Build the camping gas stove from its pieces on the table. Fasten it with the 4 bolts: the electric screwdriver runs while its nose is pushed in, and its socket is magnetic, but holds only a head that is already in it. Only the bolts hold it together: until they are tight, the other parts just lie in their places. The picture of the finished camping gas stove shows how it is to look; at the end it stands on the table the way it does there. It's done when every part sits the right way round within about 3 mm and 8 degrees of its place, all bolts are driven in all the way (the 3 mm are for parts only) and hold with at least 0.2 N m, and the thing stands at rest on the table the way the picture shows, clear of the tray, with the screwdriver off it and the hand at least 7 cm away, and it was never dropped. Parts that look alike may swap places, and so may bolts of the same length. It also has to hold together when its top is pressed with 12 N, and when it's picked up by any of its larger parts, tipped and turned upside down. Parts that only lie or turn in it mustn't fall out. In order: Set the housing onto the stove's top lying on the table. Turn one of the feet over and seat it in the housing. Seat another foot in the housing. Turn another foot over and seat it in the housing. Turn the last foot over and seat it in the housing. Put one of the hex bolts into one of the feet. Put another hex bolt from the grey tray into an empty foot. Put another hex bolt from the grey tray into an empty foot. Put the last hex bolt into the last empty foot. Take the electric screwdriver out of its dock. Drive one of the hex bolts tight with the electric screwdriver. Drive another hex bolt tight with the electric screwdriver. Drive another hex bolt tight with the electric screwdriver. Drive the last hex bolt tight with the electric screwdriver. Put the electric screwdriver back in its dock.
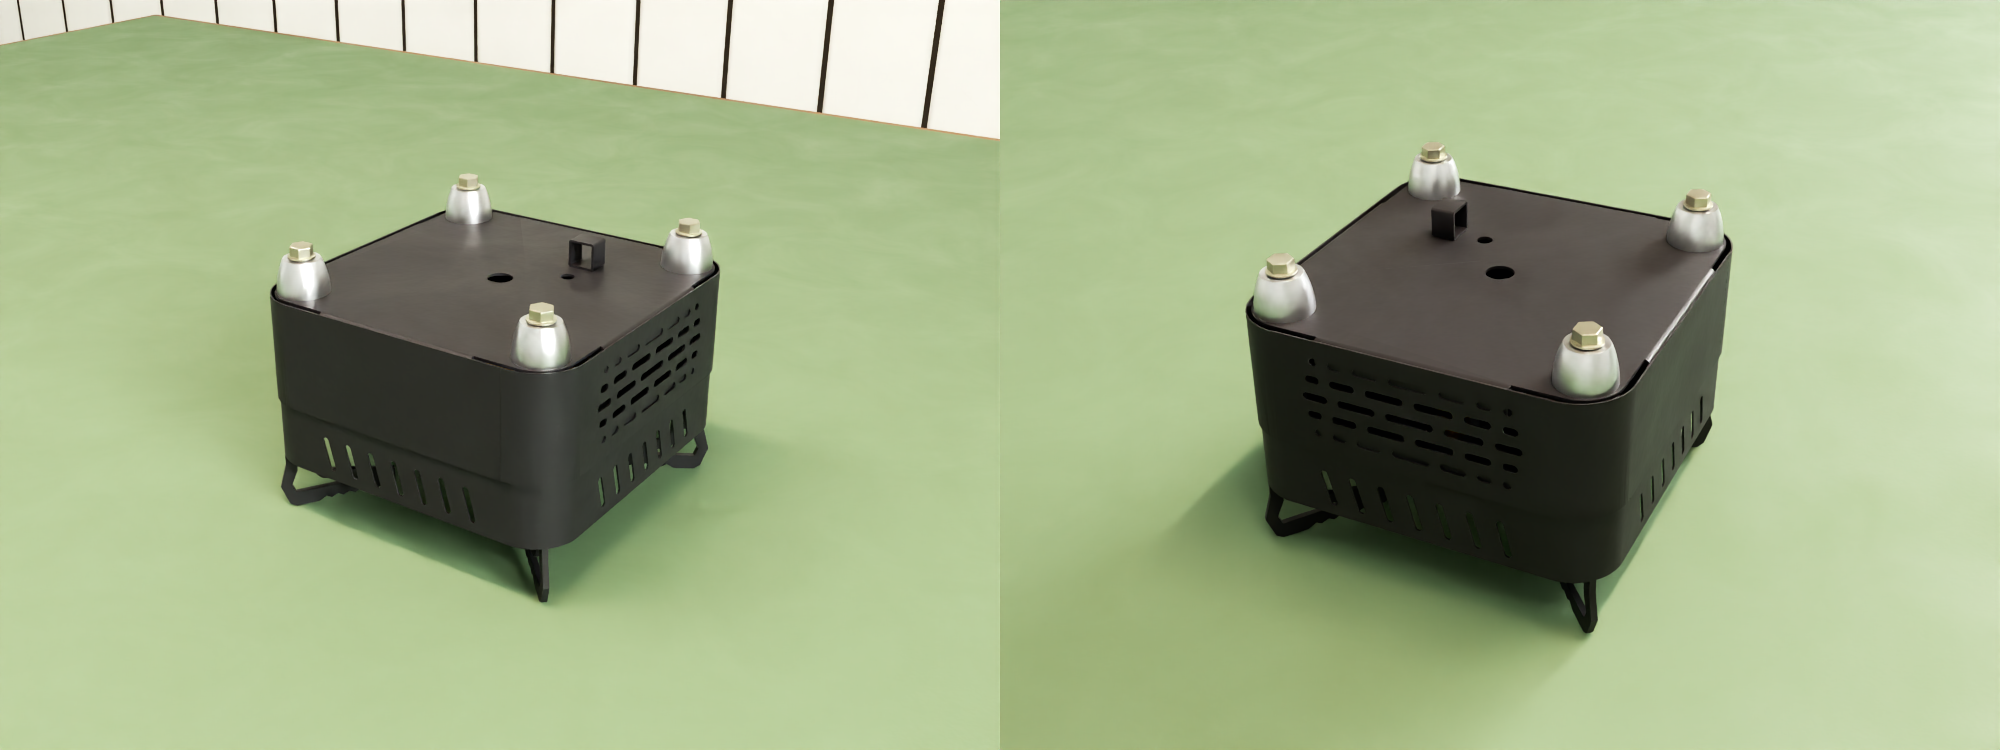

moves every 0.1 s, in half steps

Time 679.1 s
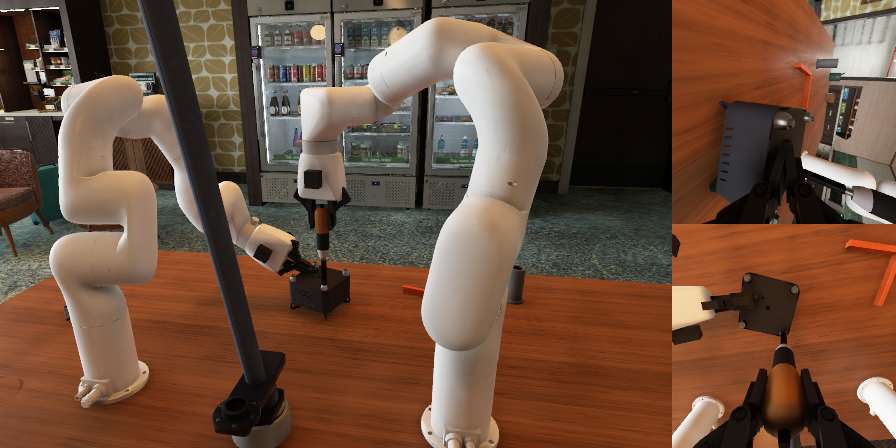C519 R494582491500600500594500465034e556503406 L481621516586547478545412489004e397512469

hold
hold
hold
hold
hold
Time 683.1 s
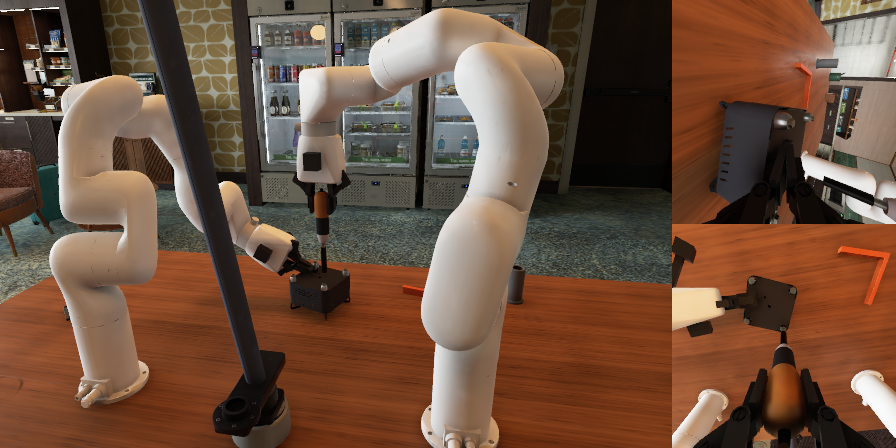C519 R494573492501600500594499465034e556503406 L481621516586547478545411489004e397512469

hold
hold
hold
hold
hold
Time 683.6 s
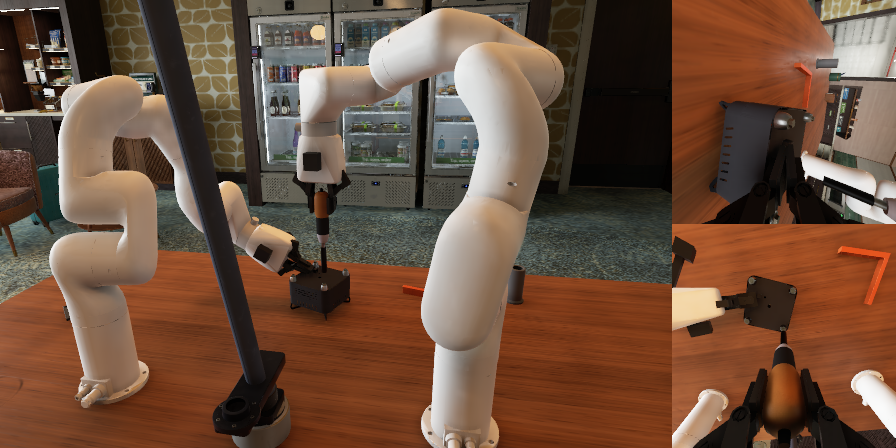C519 R494573492501600500594499465034e556503406 L481621516586547478545411489004e397512469

hold
hold
hold
hold
hold
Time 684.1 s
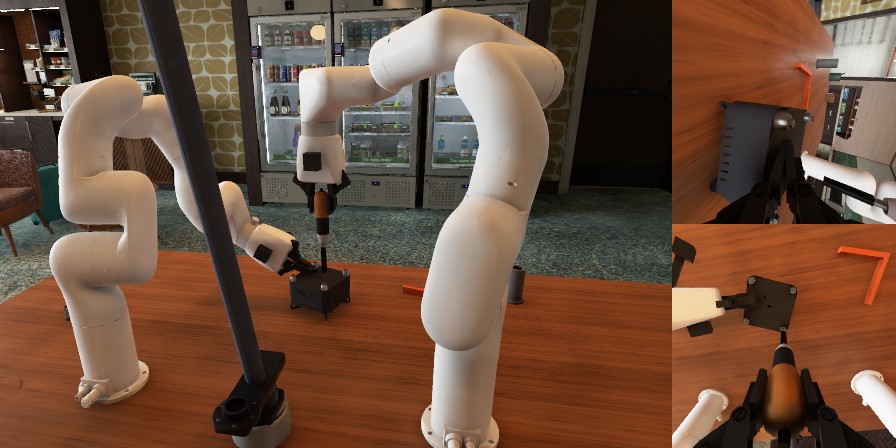C519 R494573492501600500594499465034e556503406 L481621516586547478545411489004e397512469

hold
hold
hold
hold
hold
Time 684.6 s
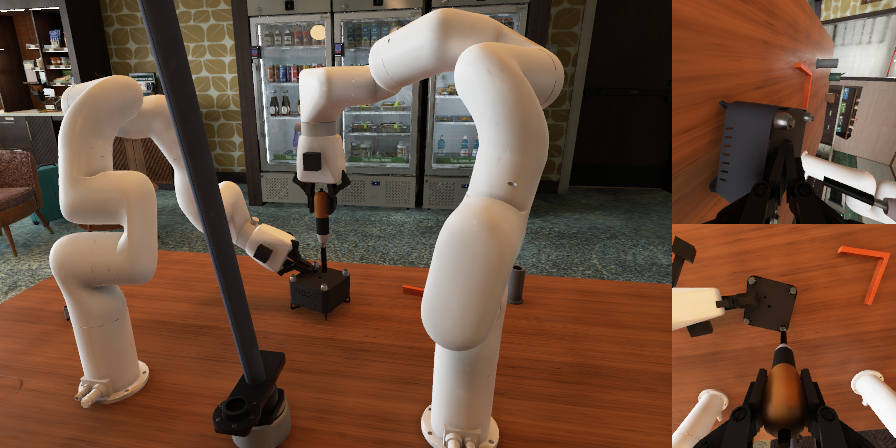C519 R494573492501600500594499465034e556503406 L481621516586547478545411489004e397512469

hold
hold
hold
hold
hold
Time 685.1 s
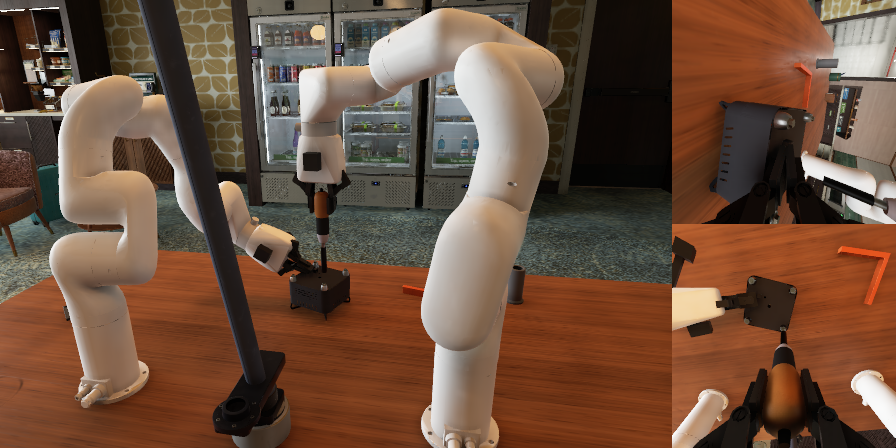C519 R494573492501600500594499465034e556503406 L481621516586547478545411489004e397512469

hold
hold
hold
hold
hold
